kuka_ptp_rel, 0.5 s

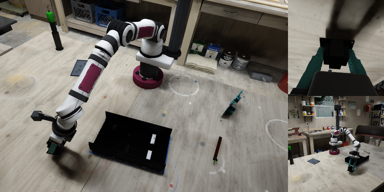R joints 6 64 59 -47 63 -104, 553 -158 812, 9 -42 -91, 99 15 3, 42. Camera 760 214 1432, -67 -20 -72, -36 93 8

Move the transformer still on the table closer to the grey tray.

PTP_REL {A1 9.23, A2 -6.48, A3 10.58, A4 3.26, A5 9.92, A6 24.16}
GRIP(33.9)
